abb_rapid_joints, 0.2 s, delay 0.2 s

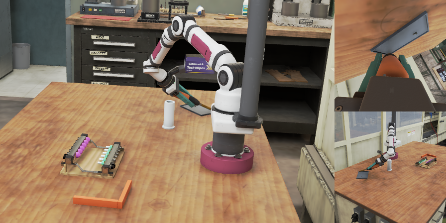R joints 54 62 77 -79 77 -32, 120 -482 57, -68 -37 -64, 7 -89 44, 32. Camera 150 1472 652, 3 -95 -31, -100 -5 5
MoveAbsJ [54.1,62.1,77.3,-79.4,76.8,-31.7], vmax, fine, tool0;
g_MoveTo 32.3;

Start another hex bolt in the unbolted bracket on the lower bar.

MoveAbsJ [55.4,64.6,69.8,-74.6,83.0,-59.7], vmax, fine, tool0;
g_MoveTo 0.0;
